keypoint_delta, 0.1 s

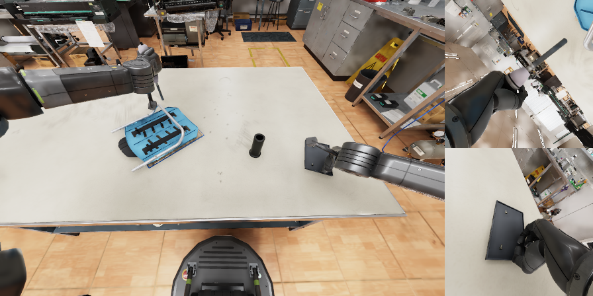R 386 495 275, 6 100 -1, 66 -3 75, 0, tips 18 36 106, 18 58 108, 6 44 74, -10 40 66, -21 39 60. L -314 261 597, -78 10 62, -62 -13 -77, 0, tips 36 -63 103, 20 -36 70, 5 -34 70, -9 -31 65, -22 -29 64. Base. Camera 1259, 0 80 59, 100 0 0

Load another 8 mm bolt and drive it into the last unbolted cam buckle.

R501505500502500502496500496t500500500i500500500m500500500r500500499l500500500 L500498499500501500500501500t498498499i501490484m499488488r498488488l499489484
